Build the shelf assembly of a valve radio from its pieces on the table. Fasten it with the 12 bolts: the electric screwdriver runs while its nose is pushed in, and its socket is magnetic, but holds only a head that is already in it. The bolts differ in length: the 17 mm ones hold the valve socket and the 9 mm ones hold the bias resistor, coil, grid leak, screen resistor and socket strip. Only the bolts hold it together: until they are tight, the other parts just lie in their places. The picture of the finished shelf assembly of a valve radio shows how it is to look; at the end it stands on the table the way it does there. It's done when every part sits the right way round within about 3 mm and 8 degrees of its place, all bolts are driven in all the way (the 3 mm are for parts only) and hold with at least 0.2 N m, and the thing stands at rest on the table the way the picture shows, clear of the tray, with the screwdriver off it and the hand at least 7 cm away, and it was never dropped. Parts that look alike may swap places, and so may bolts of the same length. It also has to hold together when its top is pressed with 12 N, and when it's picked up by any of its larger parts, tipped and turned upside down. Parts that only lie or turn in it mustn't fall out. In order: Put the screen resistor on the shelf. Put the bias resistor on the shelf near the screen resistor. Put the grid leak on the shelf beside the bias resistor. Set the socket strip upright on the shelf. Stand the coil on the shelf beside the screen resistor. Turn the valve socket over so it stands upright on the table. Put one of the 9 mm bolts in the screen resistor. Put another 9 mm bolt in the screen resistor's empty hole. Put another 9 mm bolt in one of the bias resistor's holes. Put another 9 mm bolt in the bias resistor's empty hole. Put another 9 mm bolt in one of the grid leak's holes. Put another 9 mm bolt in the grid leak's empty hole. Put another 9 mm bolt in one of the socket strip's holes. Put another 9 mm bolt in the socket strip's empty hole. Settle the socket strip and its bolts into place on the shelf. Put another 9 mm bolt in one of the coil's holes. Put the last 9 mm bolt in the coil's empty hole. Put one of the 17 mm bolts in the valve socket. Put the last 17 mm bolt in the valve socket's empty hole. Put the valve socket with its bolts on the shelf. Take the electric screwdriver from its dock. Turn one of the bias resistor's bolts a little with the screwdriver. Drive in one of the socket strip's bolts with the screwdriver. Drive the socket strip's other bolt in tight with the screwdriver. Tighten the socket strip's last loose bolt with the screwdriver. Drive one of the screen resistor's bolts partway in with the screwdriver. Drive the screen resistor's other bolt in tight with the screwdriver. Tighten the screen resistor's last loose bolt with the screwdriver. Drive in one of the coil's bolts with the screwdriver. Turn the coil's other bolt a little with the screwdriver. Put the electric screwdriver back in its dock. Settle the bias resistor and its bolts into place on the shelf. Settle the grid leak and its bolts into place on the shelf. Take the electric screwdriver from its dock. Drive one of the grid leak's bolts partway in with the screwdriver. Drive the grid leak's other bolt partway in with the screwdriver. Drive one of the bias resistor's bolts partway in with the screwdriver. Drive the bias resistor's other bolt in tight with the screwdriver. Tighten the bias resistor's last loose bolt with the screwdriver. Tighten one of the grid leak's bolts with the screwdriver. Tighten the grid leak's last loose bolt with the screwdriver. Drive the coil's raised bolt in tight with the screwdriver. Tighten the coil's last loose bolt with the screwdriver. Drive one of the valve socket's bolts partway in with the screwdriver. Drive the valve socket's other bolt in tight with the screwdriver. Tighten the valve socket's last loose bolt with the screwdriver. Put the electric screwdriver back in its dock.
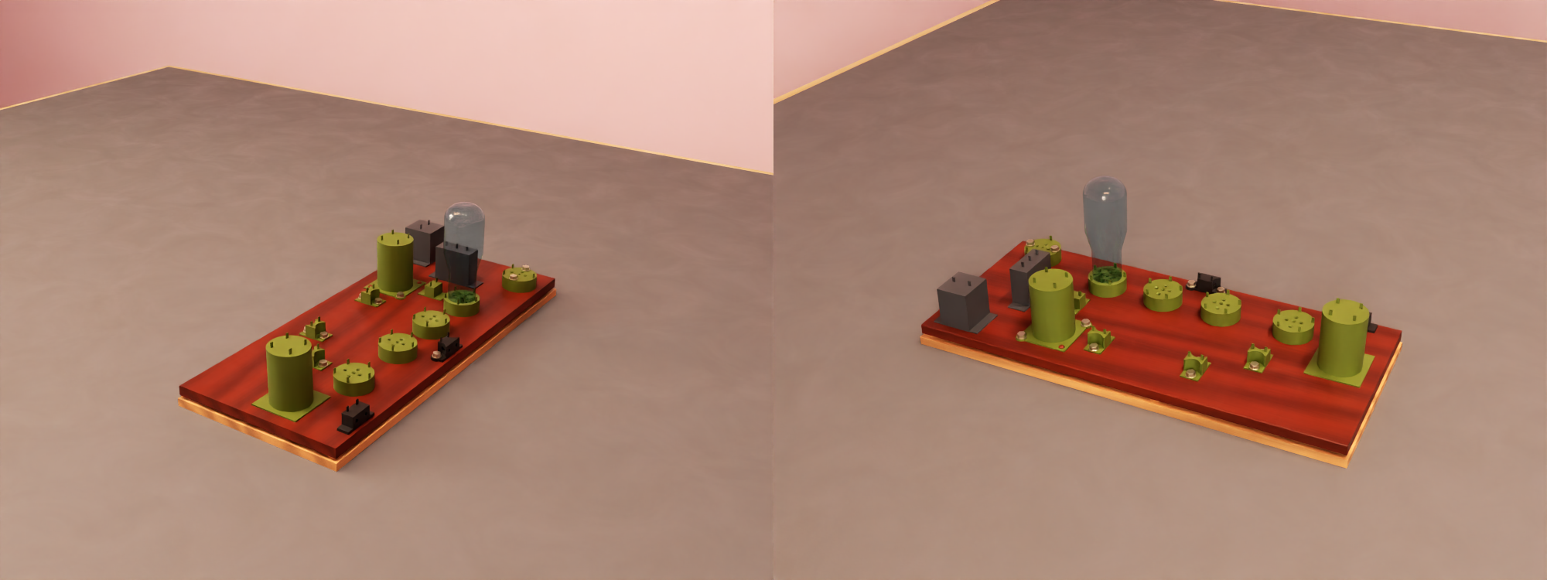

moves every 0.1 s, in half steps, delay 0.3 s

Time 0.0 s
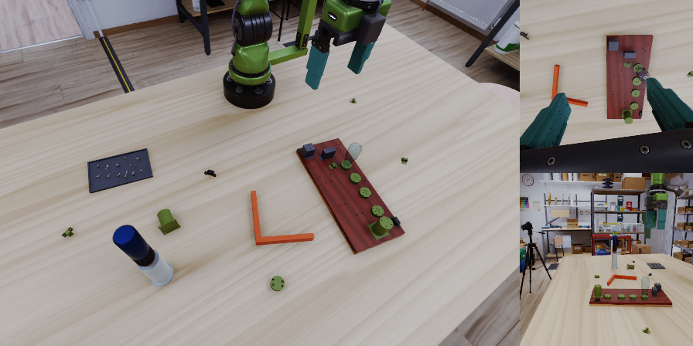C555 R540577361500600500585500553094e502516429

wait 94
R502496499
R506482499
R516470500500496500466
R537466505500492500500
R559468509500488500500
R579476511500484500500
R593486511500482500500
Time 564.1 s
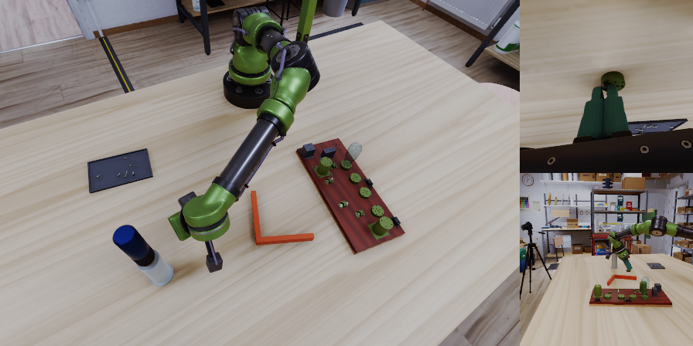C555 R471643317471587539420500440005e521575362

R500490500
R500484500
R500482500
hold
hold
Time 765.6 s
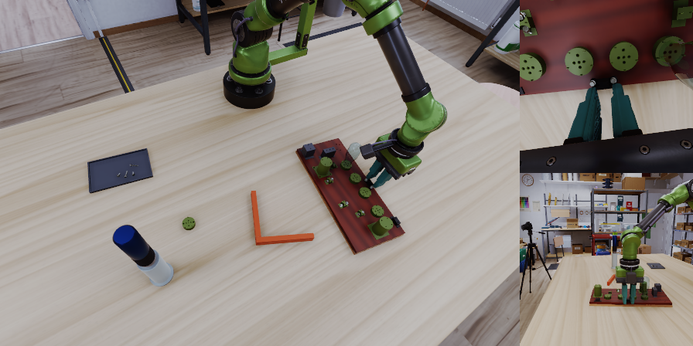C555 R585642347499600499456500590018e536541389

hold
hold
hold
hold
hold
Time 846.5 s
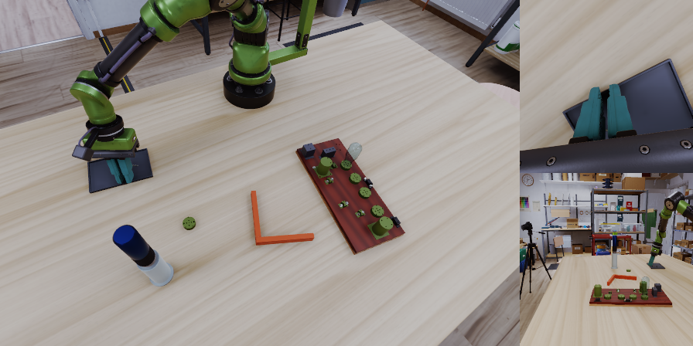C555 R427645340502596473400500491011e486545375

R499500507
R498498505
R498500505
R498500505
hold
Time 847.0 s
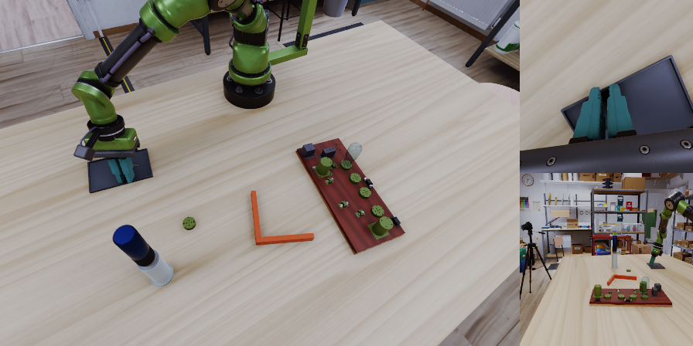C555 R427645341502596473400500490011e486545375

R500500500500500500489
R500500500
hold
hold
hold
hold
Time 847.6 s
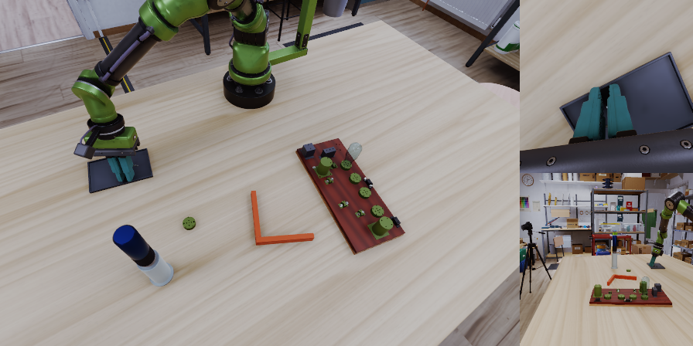C555 R427645342502596473400500490010e485544376

hold
hold
hold
hold
hold
Re490490510
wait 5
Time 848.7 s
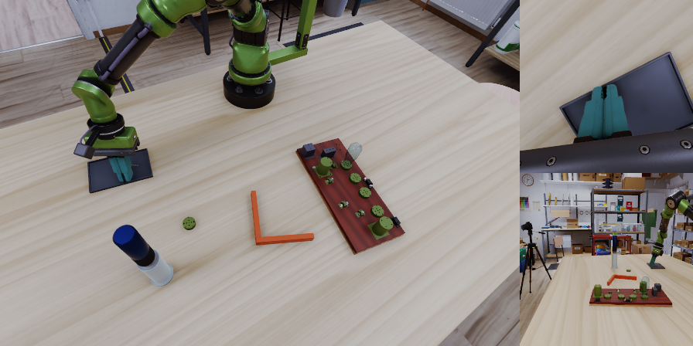C555 R427645342503596473400500490005e484543377

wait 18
R501500497
R502500495
R502500495
R503500496
R503500496500500500514
R501500497500500500505
hold
hold
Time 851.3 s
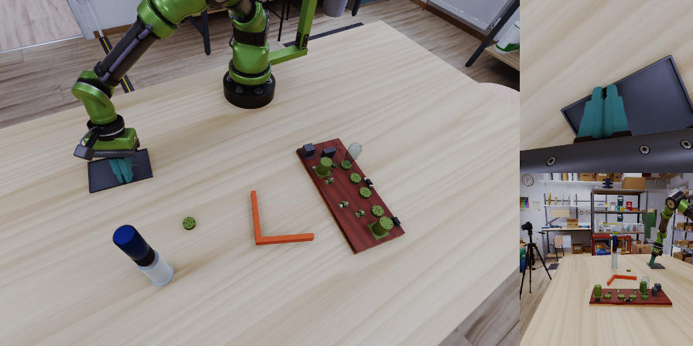C555 R427645341502596473400500490005e484543377

R500500500500500500517
R500496500
R500492500
R500488500
R501484502
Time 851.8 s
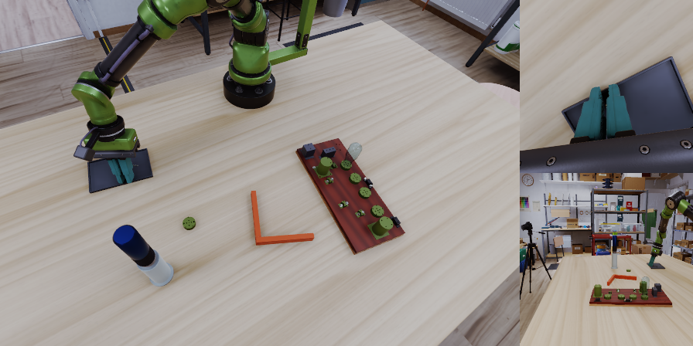C555 R427645341502596473400500490009e484544376

R499488503
hold
R500498500
hold
R500500500
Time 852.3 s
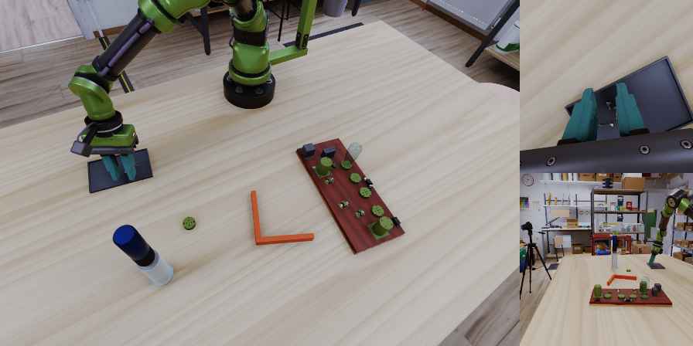C555 R427642341502596473400500490026e485542378

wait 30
R500500500500500500483
hold
hold
hold
hold
hold
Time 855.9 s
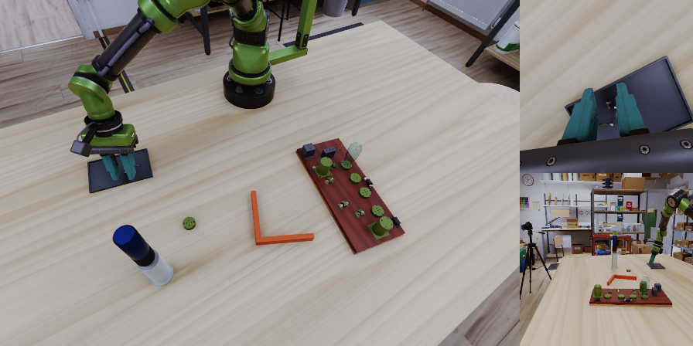C555 R427642341502596473400500490019e485542378

R500502500500502500500
R499506503500508500500
R500510504500510500500
R499512503
R500510500500502500500
R500508500
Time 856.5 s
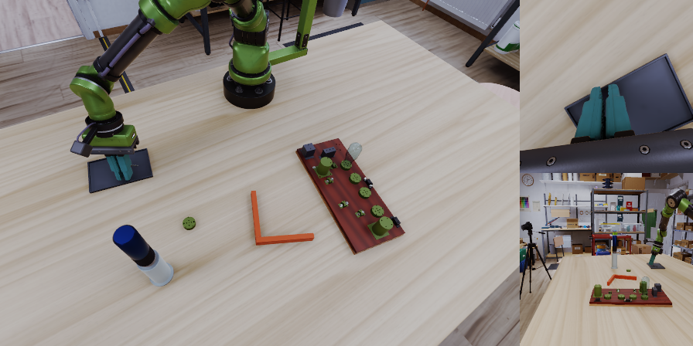C555 R427643341501596473400500494008e485542377

R500506500500500500492
hold
hold
R500500500
hold
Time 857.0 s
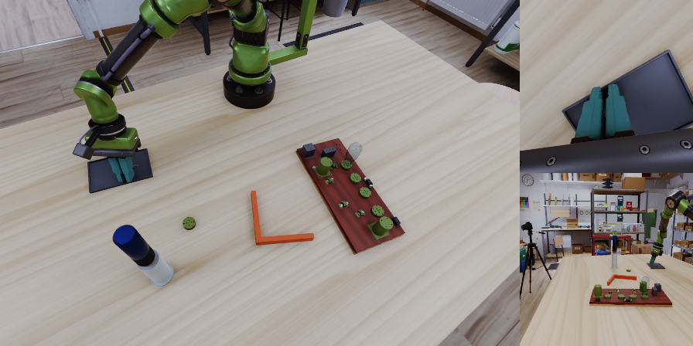C555 R427645341501596473400500496008e485543377

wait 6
Re494494506
hold
hold
hold
hold
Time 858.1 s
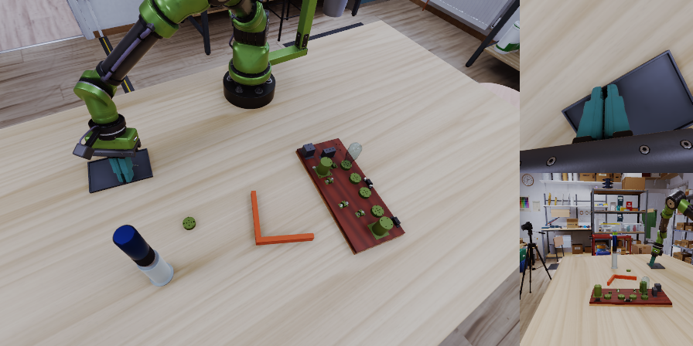C555 R427645341501596473400500496006e485543377

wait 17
R500496500
R502484499
R509470495493498499500
R526464486483492498500
R547464474471488497500
R564470463461484496500
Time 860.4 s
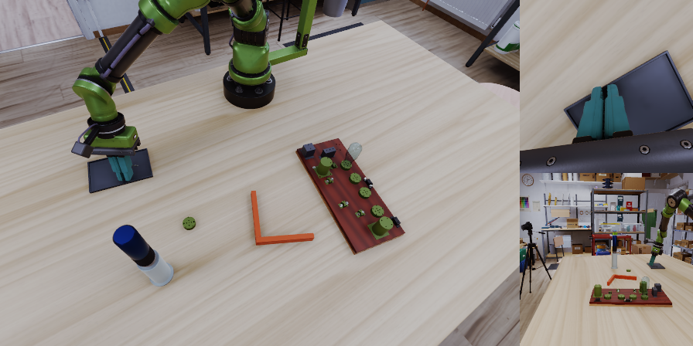C555 R427643341501596472400500496006e485542378

R575478459455480493500
R581484456454478491500
R581486456453478489500
R582490458454480486500
R583492459453480485500
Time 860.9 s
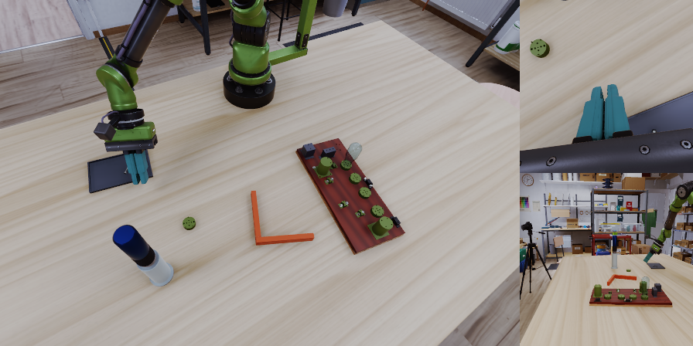C555 R443635332511582443402500482006e485532388

R583496459455478484500e479534466
R577498462457480485500e486546453
R570504469462482484500
R556510477467486486500e485550456
R541514484476490490500e494548460
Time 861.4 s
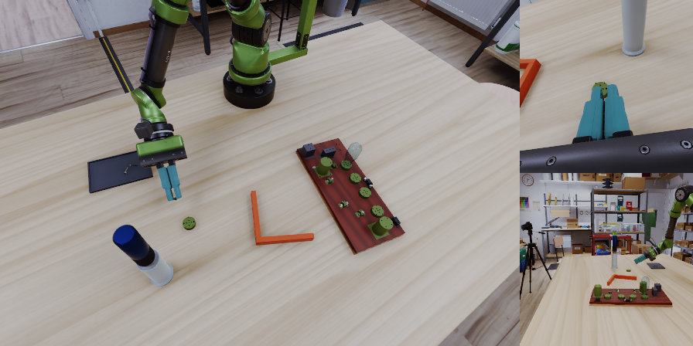C555 R465633321533549419407501463006e479535387

R531516490485492493500
R517514493493496495500
R507510496496498497500
R504506498
hold
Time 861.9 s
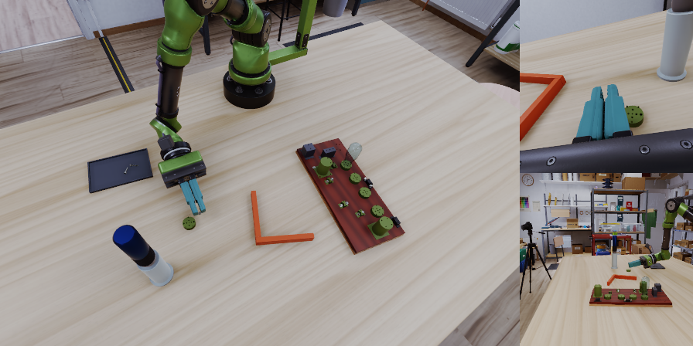C555 R477636316545525414411500453006e476548376

hold
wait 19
R494502497
R487504493
R484506491
R482506492
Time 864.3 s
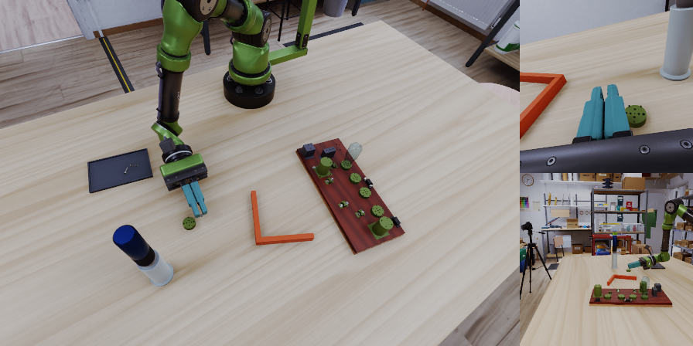C555 R478637315546524414412500453006e475550375

R485506494
R493508495
R498508496
R500506500
R500504500
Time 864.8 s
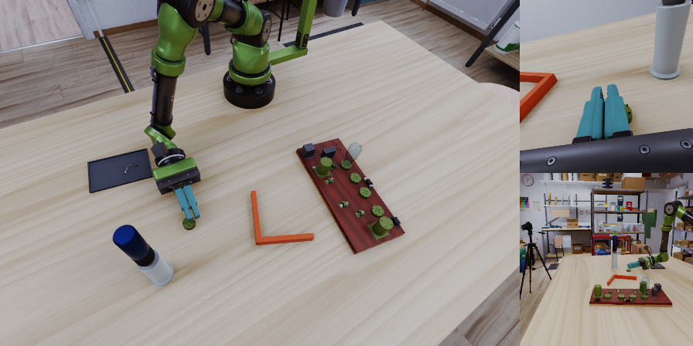C555 R474639313546524414412500453006e473552374

R500506500
hold
hold
hold
hold
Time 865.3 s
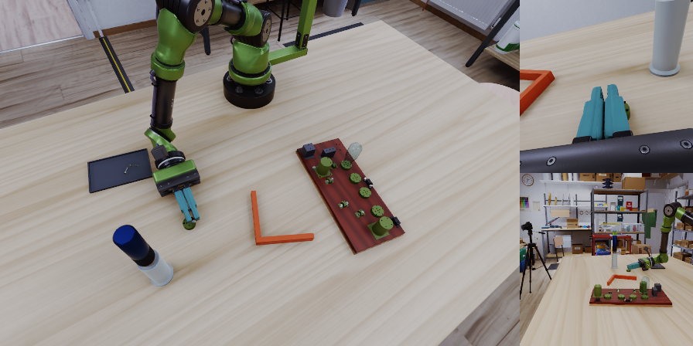C555 R473640313546524414412500453006e472554373

hold
R500500500500500500514
R500500500500500500504
R500500500500500500518
R500496500
R500488500
R500488500
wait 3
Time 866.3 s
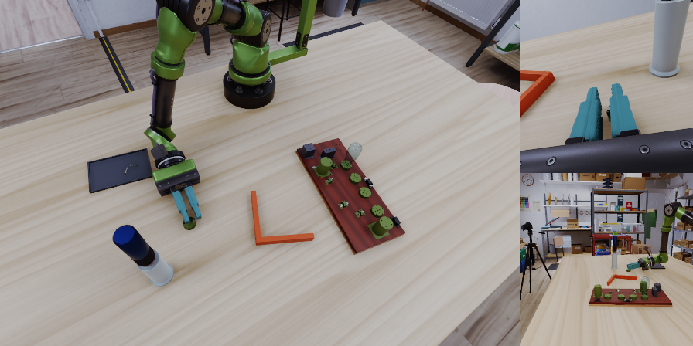C555 R473639313546524414412500453023e473553374

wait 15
R503492501506496503500
R503488501515494507500
R502490499527490515500
R503496501535486522500
R502502504543482529500
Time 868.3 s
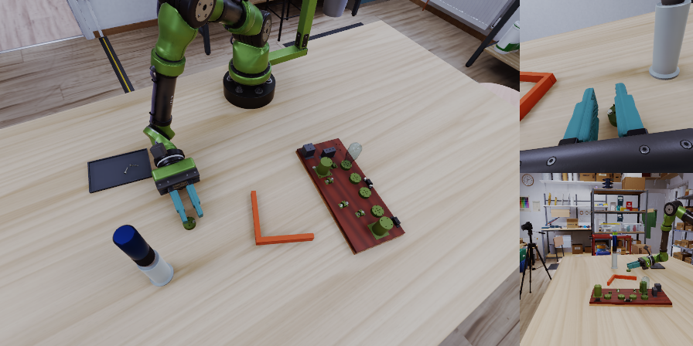C555 R474638313547526415412500452024e474551374

R498506505548480533500
R496508505548480538500
R494508506546482539500
R494508506544482540500
R493508504544482542500
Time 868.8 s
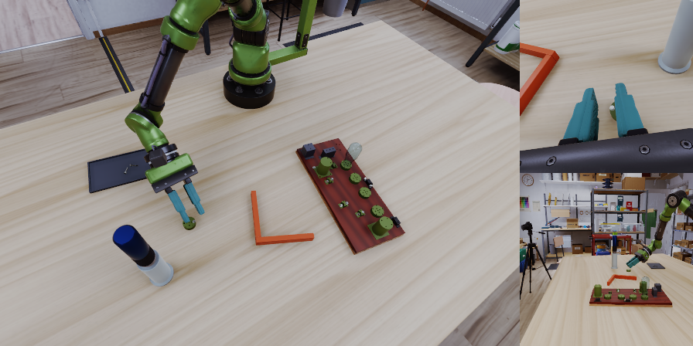C555 R474638314547562438420501440024e487541378

R493508504542480543500
R491506505540480544500
R491504505535484540500
R493504504528486535500
R493506504522490527500
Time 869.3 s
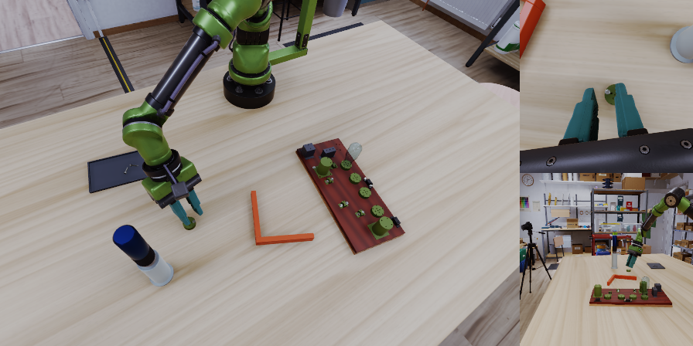C555 R472640315524595478433500426024e503543375

R494508501515492519500
R496510500508494511500
R498510501504496507500
hold
hold
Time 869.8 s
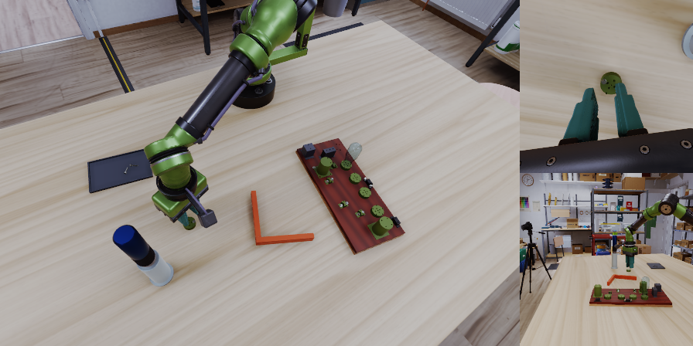C555 R470641316496600503442501419024e515551371

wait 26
R500500500500500500486
hold
hold
hold
hold
hold
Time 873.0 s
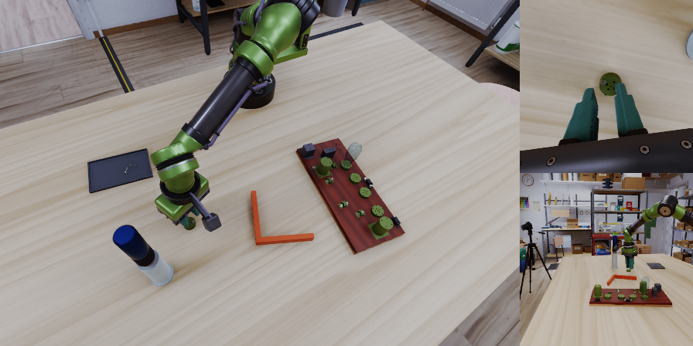C555 R470642316493600505443500418024e516553370

hold
R501502502500508500500
R501504502500516500500
R502506504500520500500
R504504503500520500500
R504504503500514500500
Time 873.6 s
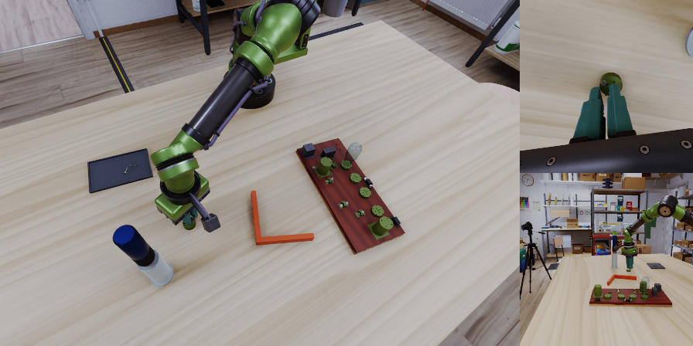C555 R470642316493600505440500420010e516553370

R500506500500506500500
R498506501
R500504500500500500496
hold
R500502500
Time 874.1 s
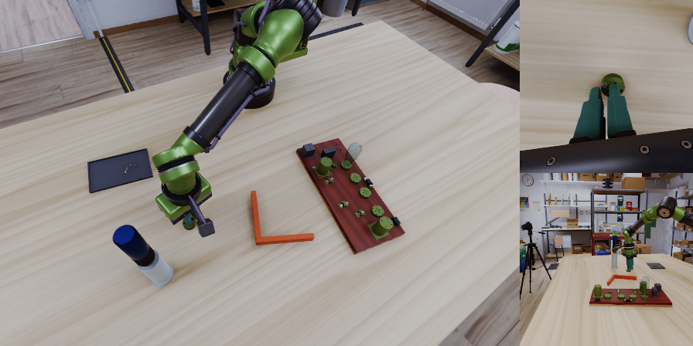C555 R470644317494600506431500428010e517554369

hold
hold
hold
hold
hold
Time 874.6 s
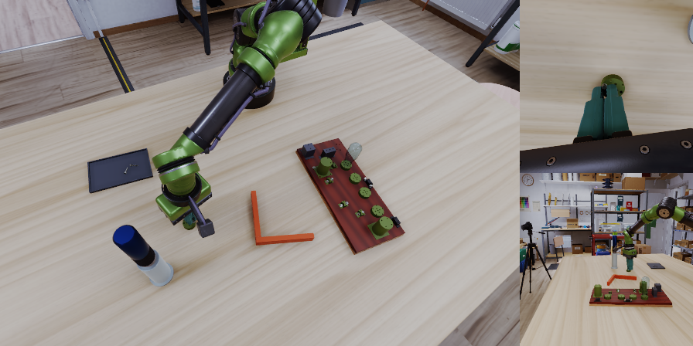C555 R470644317494600506431500428005e517555369

hold
Re489492501
hold
R500498500
R500494500
R500488500
R500482500
R500484500
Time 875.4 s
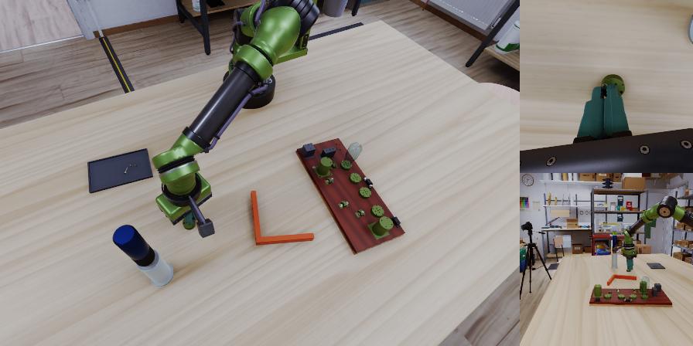C555 R470644317494600506431500428005e516553370

R500492500
hold
hold
hold
hold
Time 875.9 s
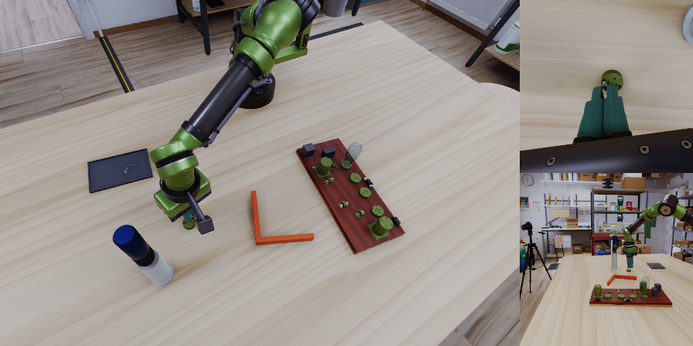C555 R470641317494600506431500428005e516552371

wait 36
R502498499
R505490502500496500500
R509478504500490500500
R520464507500478500500
R532456512502468499500
R547452515502456499500
R558454518501446497500
R564458522501442497500
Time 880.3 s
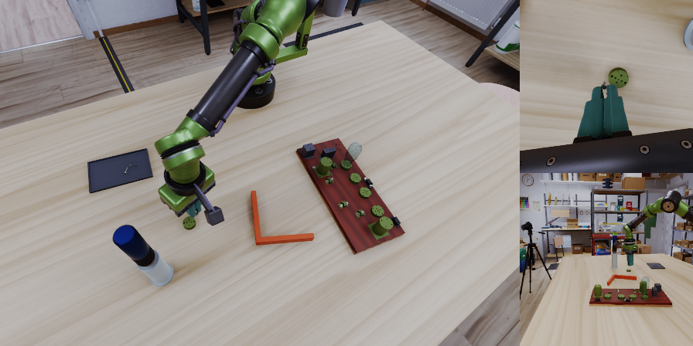C555 R474635318493600505440500420005e517548373

R565464524502440499500
R565472524502438499500
R565478524501438497500
R566484525501438497500
R564488526502438499500
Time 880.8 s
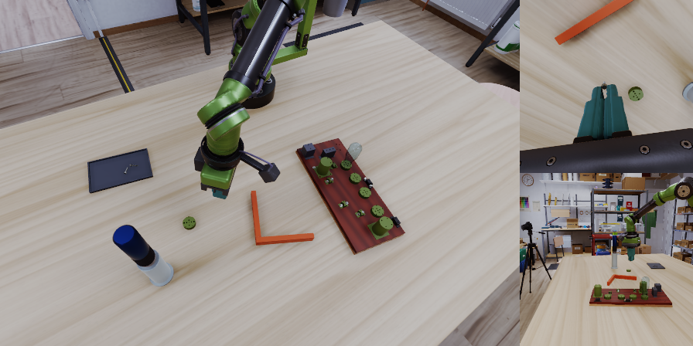C555 R490624323493600502488501401005e521536387

R566492525502438499500
R569496526504438498500
R568500524503438501500
R566500525502438499500
R567500527502438499500
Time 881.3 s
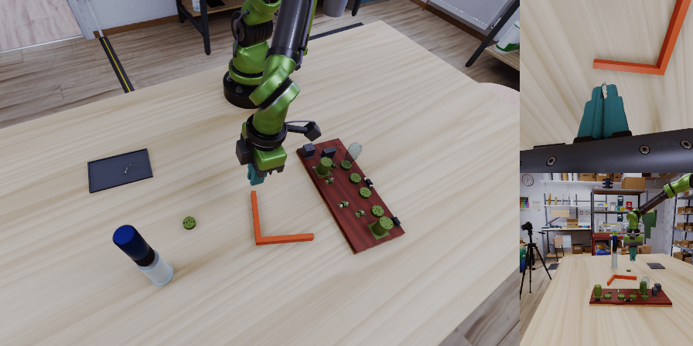C555 R508620330494600499546502411005e521528399

R567500527503438501500
R569502526503436501500
R568504524502436499500
R566506525502438499500
R566508525503438501500
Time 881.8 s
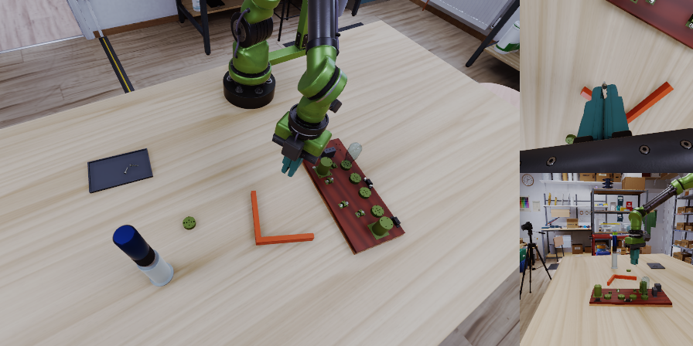C555 R526620337494600498588504452005e521524405

R565512524503438501500
R565516524503438501500
R565522524503438501500
R565528524500440500500
R552538520500452500500
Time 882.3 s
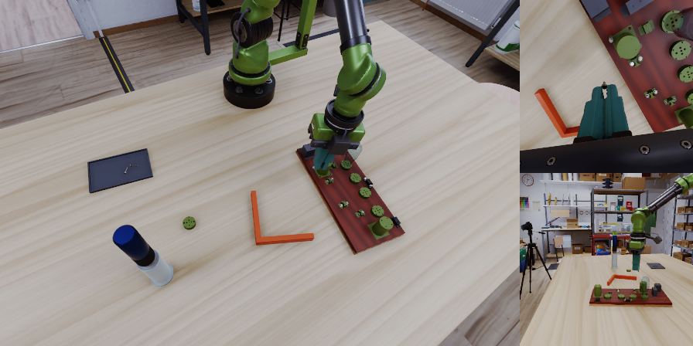C555 R544623344496600497599505510005e523524408

R535546515500466500500
R519546510500482500500
R507540505
R500530500
R500520500
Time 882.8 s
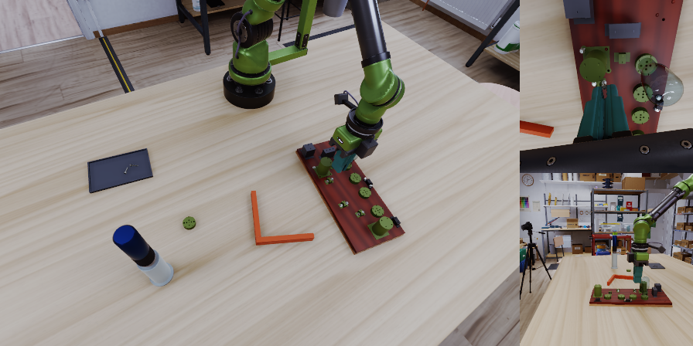C555 R558632349497600496585505552005e528527405

R500510500
hold
hold
hold
hold
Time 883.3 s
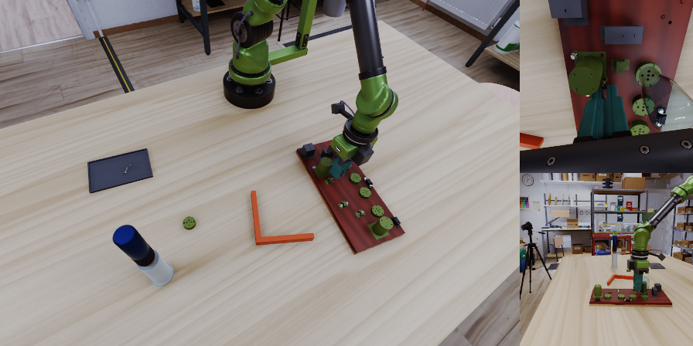C555 R558638349497600496585505553005e531530402

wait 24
R500504500501498502500
R498506501
R500508500
R500508500
R500506500
R500506500
R500504500
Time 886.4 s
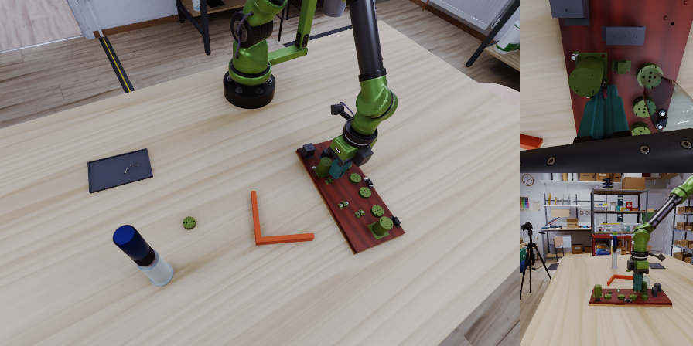C555 R558639349496600496584505554005e531530402

R500502500
hold
hold
hold
hold
